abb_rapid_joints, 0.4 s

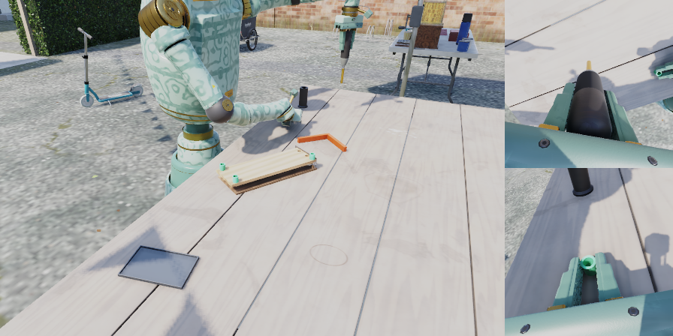R joints 38 -1 -76 71 91 -39 130, 326 231 18, -12 88 -47, 99 13 0, 18. L joints 113 69 -101 93 134 -115 28, 477 430 292, -1 0 -100, -57 -82 1, 36. Torso joints 327. Base. Camera 808 -1164 577, -38 79 -48, 90 43 0
T_ROB_R: MoveAbsJ [38.4,-1.1,-75.6,70.7,91.2,-39.0,129.7], vmax, fine, tool0;
T_ROB_R: g_MoveTo 17.5;
T_ROB_L: MoveAbsJ [113.1,68.5,-100.5,93.2,134.2,-115.2,27.6], vmax, fine, tool0;
T_ROB_L: g_MoveTo 35.8;
Set_torso [327.1];
Set_base [0.0,0.0,0.0];

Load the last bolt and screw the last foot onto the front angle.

T_ROB_R: MoveAbsJ [39.3,-0.4,-76.0,73.0,89.5,-39.3,133.1], vmax, fine, tool0;
T_ROB_R: g_MoveTo 14.8;
T_ROB_L: MoveAbsJ [113.5,67.5,-100.7,95.1,134.8,-115.3,30.5], vmax, fine, tool0;
T_ROB_L: g_MoveTo 25.2;
Set_base [0.0,0.2,0.0];
